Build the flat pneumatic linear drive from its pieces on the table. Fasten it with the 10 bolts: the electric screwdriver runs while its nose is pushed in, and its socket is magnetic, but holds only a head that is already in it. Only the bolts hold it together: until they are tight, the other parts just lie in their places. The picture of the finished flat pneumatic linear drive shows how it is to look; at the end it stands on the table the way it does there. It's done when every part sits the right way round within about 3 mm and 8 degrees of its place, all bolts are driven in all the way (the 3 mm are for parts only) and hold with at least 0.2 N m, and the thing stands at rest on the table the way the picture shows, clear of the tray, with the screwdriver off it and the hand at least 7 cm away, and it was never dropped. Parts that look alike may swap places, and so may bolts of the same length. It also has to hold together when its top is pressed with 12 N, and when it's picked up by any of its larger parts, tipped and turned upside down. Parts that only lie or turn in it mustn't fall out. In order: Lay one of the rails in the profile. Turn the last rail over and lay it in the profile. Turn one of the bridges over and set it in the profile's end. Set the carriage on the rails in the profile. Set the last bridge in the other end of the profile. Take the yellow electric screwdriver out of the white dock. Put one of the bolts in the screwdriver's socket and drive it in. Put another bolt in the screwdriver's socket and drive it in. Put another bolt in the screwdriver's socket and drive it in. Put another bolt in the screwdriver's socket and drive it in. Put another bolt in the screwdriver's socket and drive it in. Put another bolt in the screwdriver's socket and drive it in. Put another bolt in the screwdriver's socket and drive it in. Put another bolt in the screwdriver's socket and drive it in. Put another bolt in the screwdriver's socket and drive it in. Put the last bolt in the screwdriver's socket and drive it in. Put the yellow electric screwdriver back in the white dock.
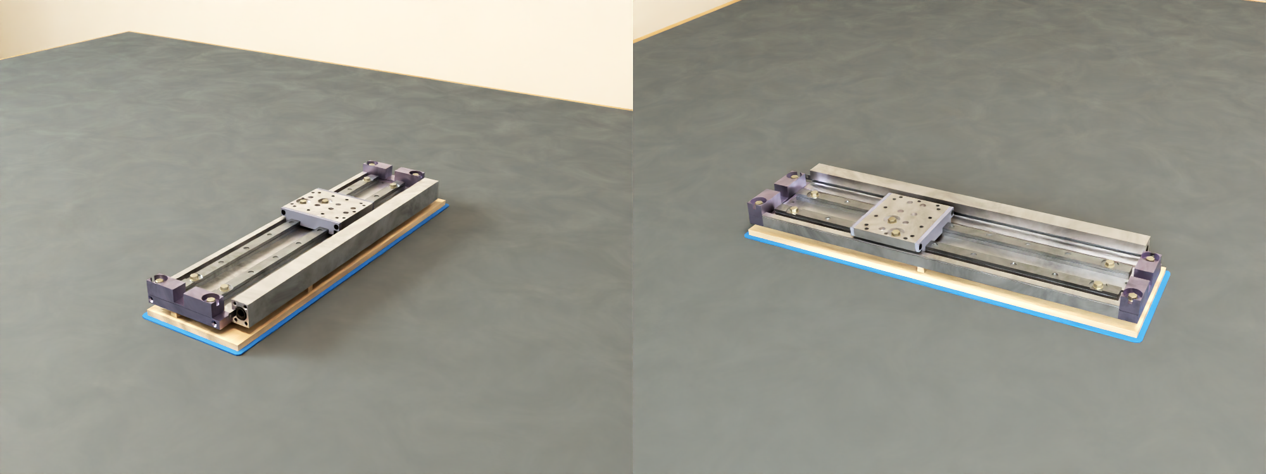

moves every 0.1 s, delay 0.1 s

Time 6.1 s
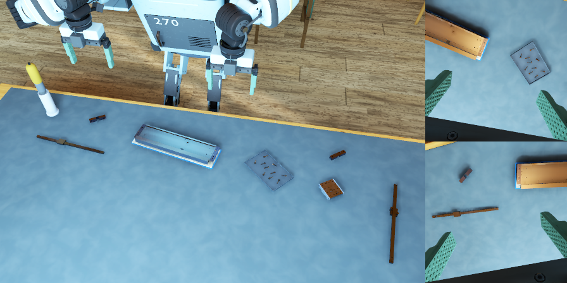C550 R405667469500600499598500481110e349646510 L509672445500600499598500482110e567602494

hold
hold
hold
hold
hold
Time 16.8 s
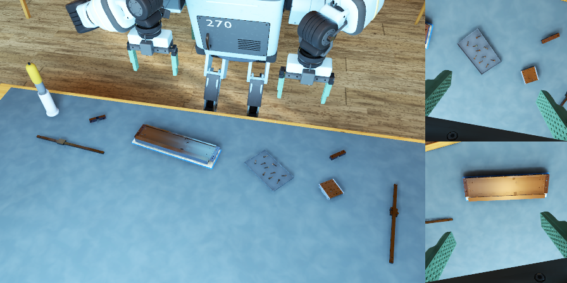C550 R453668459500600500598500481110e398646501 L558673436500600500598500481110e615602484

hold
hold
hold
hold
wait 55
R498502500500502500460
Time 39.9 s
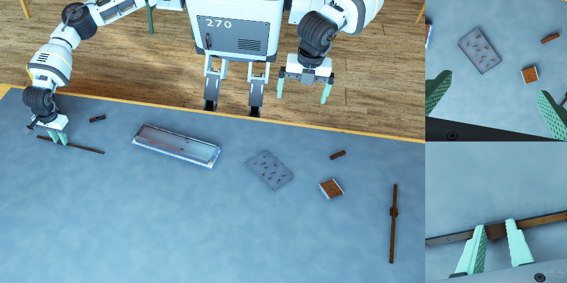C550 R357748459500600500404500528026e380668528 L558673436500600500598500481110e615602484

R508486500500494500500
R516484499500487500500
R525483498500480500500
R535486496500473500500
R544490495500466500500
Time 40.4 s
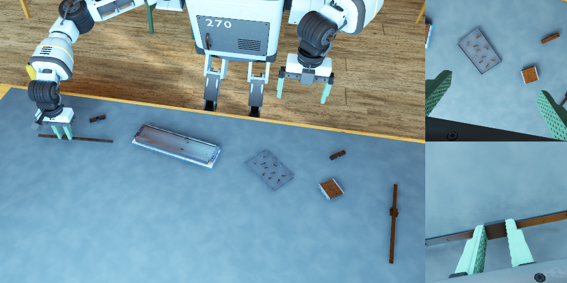C550 R367741458500600500400500499026e377664532 L558673436500600500598500481110e615602484

R549493495500461500500
R552494495500459499500
R554495495500458499500e503496491
R556497496500458500500
R555497495500459500500
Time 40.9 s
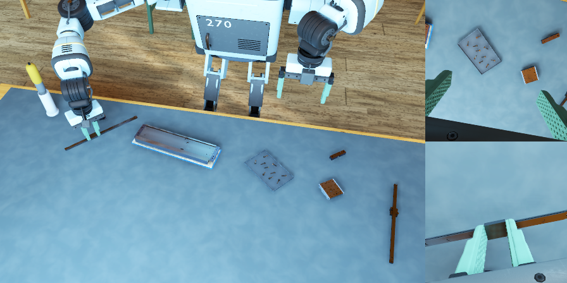C550 R395738456500600499429499429026e378663529 L558673436500600500598500481110e615601484

R553498495501459500500
R551496495501459500500
R550495496500459500500
R552494496500458500500e513498477
R553494496500459500500
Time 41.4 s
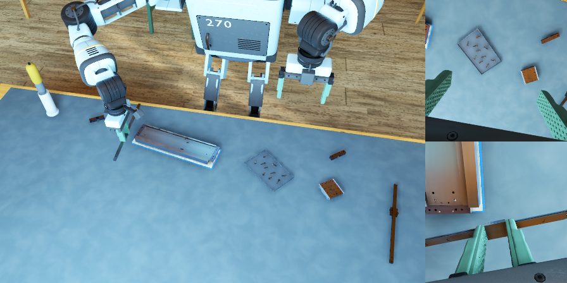C550 R421736455500600499492499400026e383664521 L558673436500600500598500481110e615602484

R553495496501459500500
R553496496501459500500
R553496496500459500500
R553497497500459500500e526498470
R549500497500463500500
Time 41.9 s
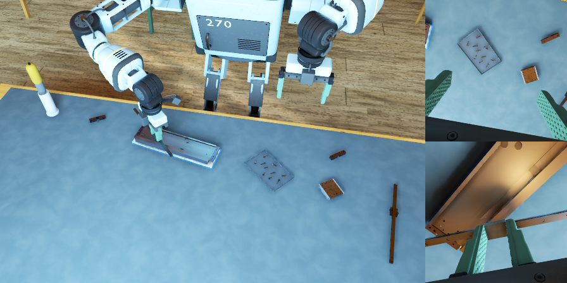C550 R452734453500600500570500428026e396663504 L558673436500600500598500481110e615602484

R542503497500468501500
R532507497500476500500
R523512499501483500500
R514514499500490500500
R506513499500496500500
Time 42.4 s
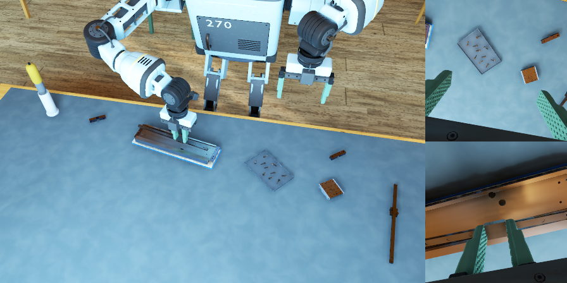C550 R468738452499600500592501462026e406665496 L558673436500600500598500481110e615602484

R501511500500499500500
R500508500
R500504500
R500502500
R500500500
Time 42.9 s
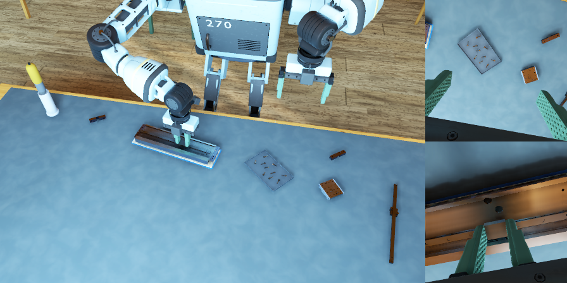C550 R469742452499600500593501464026e408668495 L558673436500600500598500481110e615602484

hold
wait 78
R501500499
R501500498499499500500
R501501499
R500503500500500500500
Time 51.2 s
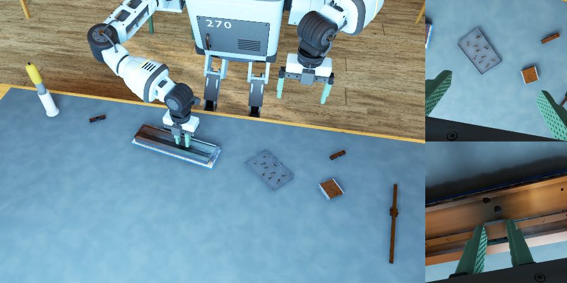C550 R469742452499600499593500464026e408668495 L558673436500600500598500481110e615602484

R500504500
R500504499
hold
R500501499
hold
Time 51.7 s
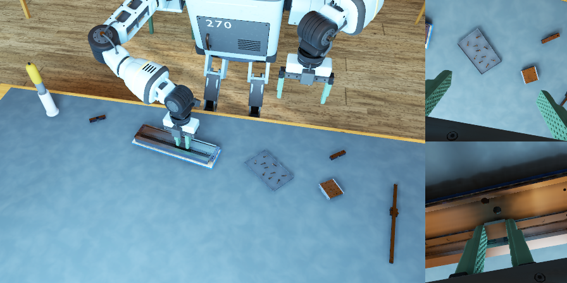C550 R469744451499600499593501464026e409669495 L558673436500600500598500481110e615602484

R500500499
R501500499
hold
R501501500
R500501501
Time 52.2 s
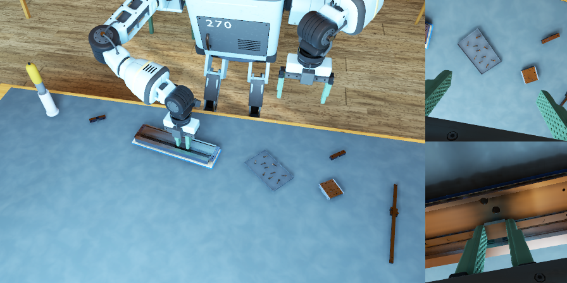C550 R469744451499600499593501464026e409669495 L558673436500600500598500481110e615602484

hold
R499500501
R498499500
hold
R499501499
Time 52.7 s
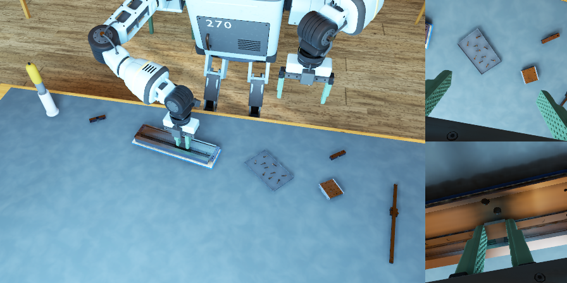C550 R469744451499600499593500464026e409669495 L558673436500600500598500481110e615602484

R500503500
hold
hold
hold
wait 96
R499501499500500500515
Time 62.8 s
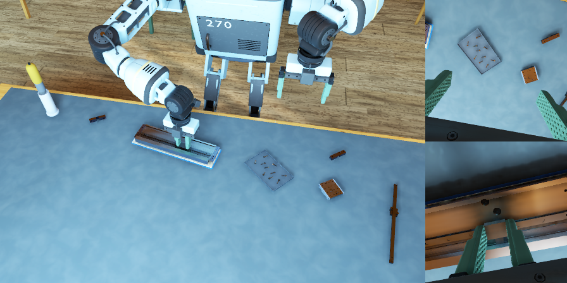C550 R469745451499600499593500464026e409670495 L558673436500600500598500481110e615602484

R499502499500500500513
hold
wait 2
R500500500
R500497500
R499492500
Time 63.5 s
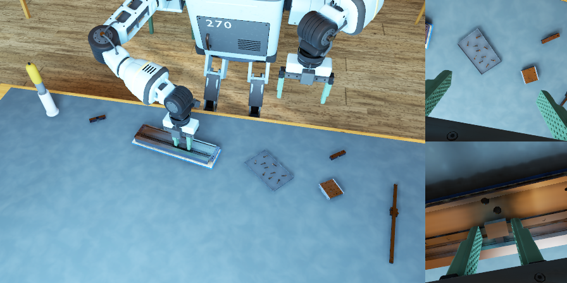C550 R469744451499600499593500464039e409669495 L558673436500600500598500481110e615602484

R498485500500501500500
R495479502500504500500
R490475504500508500500
R483473507500513500500
R476471511500518500500
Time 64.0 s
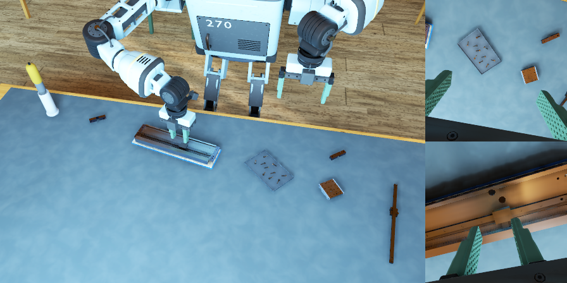C550 R466735452499600499590500456039e405665496 L558673436500600500598500481110e615602484

R471470514500522500500e474482520
R468470517501526500500
R467471518501528499500
R466471517501528499500
R466471515501527500500
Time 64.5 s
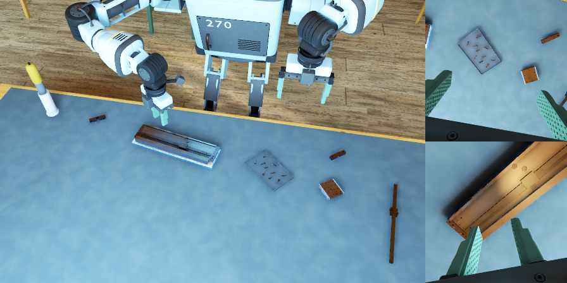C550 R449719460500600499561500421039e391657508 L558673436500600500598500481110e616602484

R467472514501526500500
R470474513500523500500
R475479512500519500500
R482484510501514500500
R488490507501510500500e495492511
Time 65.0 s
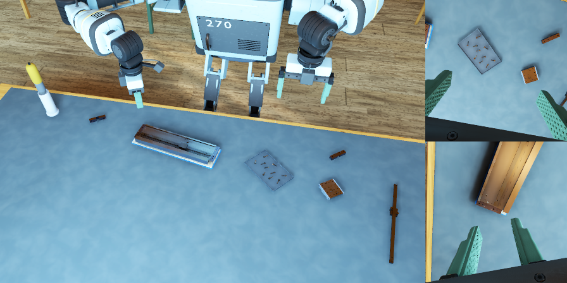C550 R432704468500600500521500402039e380651524 L558673436500600500598500481110e616602484

R494495503
R498498501500502500500
hold
hold
hold
hold
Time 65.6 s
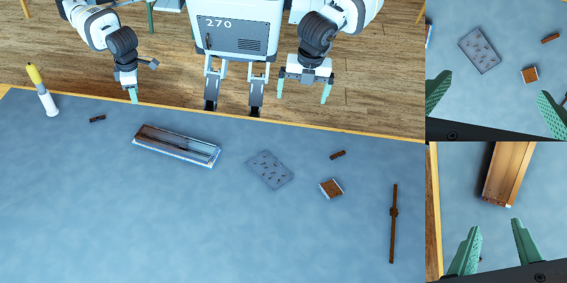C550 R431703468500600500516500401039e379649526 L558673436500600500598500481110e615602484

R500500500
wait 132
B501504500
B501509500
B502515500
B503520500
B504524500
